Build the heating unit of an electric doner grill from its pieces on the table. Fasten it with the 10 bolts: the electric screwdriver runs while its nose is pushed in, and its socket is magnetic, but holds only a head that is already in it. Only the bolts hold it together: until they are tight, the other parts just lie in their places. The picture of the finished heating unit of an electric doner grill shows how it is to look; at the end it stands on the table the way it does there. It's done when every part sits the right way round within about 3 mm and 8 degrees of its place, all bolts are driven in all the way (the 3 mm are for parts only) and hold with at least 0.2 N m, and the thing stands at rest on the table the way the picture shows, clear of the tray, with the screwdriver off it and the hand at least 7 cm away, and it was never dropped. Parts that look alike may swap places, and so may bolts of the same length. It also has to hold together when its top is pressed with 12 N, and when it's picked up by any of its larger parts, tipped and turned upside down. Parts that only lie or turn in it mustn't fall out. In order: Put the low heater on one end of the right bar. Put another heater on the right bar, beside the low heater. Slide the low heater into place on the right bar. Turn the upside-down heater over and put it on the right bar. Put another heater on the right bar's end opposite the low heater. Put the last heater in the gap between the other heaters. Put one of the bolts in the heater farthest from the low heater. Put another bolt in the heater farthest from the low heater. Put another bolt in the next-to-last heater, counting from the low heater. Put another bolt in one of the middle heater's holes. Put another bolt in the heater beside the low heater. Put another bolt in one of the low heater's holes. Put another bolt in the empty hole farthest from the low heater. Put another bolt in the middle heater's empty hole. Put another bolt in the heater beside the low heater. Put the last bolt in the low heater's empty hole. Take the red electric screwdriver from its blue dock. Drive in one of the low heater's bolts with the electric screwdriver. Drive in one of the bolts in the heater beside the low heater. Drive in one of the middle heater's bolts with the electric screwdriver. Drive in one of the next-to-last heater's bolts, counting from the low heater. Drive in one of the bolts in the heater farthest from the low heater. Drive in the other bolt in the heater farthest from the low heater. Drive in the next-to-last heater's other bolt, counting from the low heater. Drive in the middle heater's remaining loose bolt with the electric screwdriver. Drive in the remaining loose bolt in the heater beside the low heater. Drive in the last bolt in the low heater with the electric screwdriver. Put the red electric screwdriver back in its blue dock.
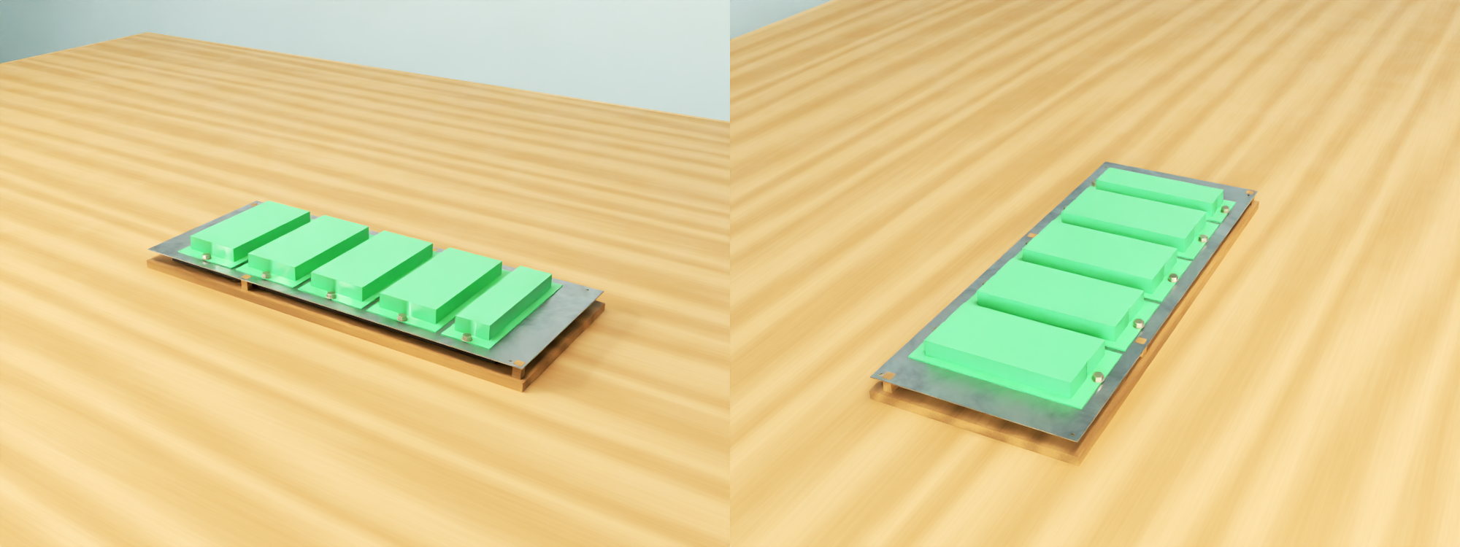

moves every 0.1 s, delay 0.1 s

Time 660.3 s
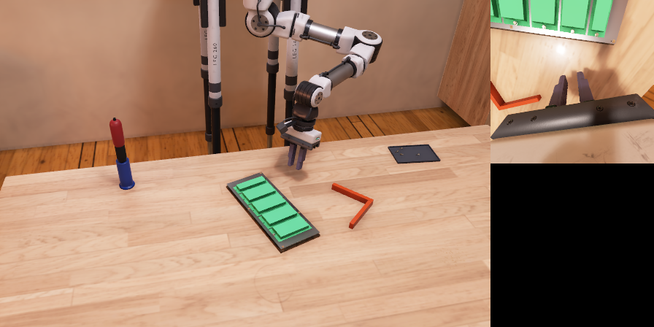C536 R542709528490598484417501556020e599643613

R554493501502470499500
R555495502502470499500e505494520
R554498503502470500500
R553499507503470500500
R552499511503470500500e503497519
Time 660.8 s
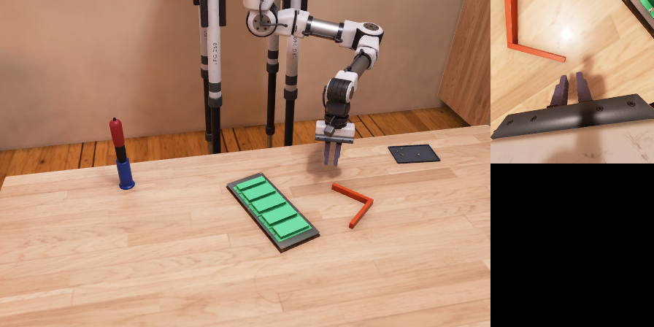C536 R569706529499599486400500507017e602642623

R552499514503470500500
R552501515503470500500
R552502517502470501500e502499518
R551502519502471501500
R550502522502471501500
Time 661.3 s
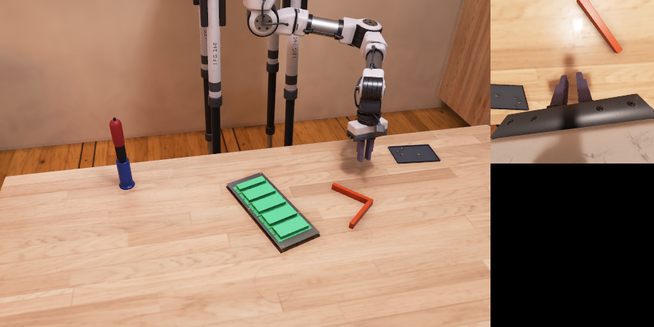C536 R596707537504600491411499455017e603641633

R548503523502470501500e500501516
R546506526502470501500
R546507529502470502500
R548506531501470502500e499502517
R549506531501470502500
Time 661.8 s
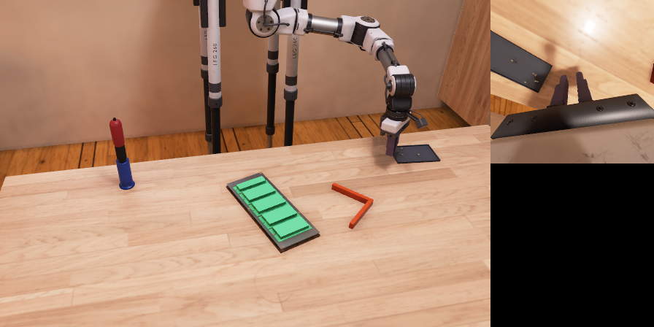C536 R620709550503600497446499416017e602643641

R547506529501470502500
R543508527501471502500
R538512522500475502500e499505503
R530517518500481501500
R517521510500489500500
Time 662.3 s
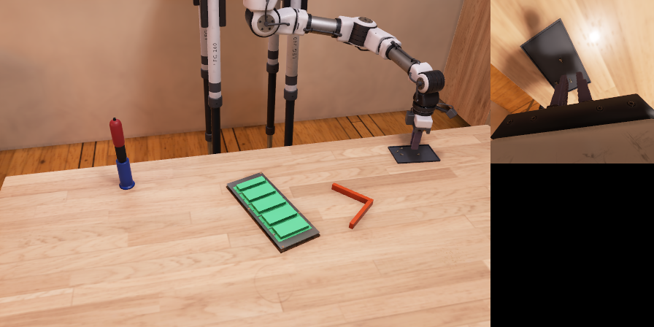C536 R642713563500600499491499400017e602646644

R507520504
R502512500
R500504500500500500500
hold
hold
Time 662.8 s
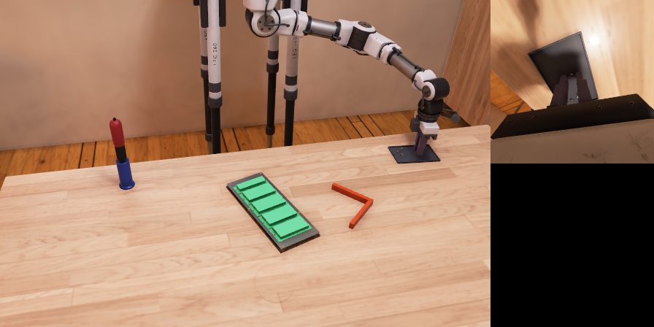C536 R645720565500600499498499400017e601649644

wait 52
R500501500500500500494
R500505500501499500500
R501508500501498500500
R501509500500499500504
R501507500500499500500
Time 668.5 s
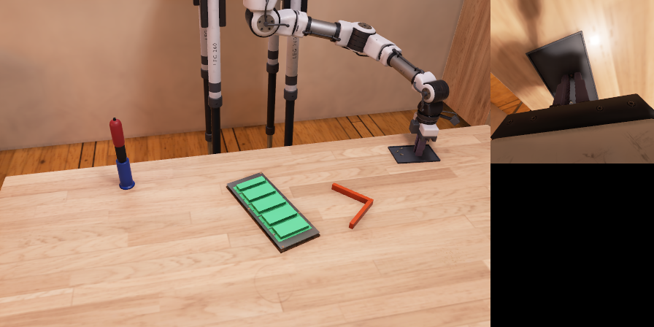C536 R646722565500600500499500400011e601650643

hold
R500501500500500500489
hold
hold
hold
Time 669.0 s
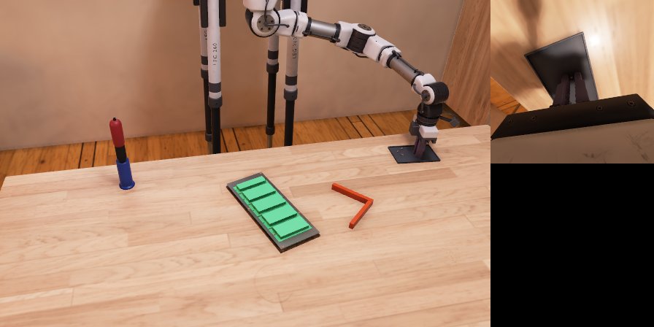C536 R646723565500600500500500400007e601650643

hold
hold
R500499500500499500500
R500496500500496500500
R501493500500491500500e501494501
R501494500500483500500
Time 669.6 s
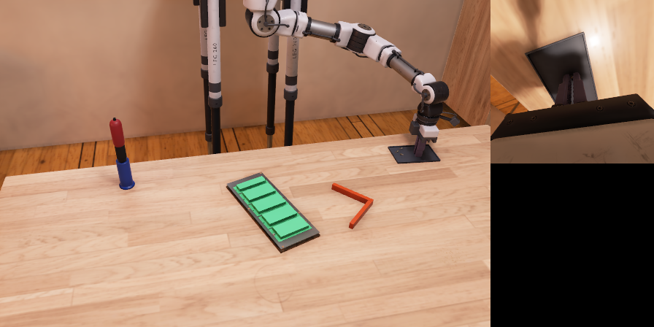C536 R646722565500600500506500400006e601649643

R501497500500476500500
R500500500500473500500
R500500500500473500500
R500501499500474500500e500501499
R500501498500474500500
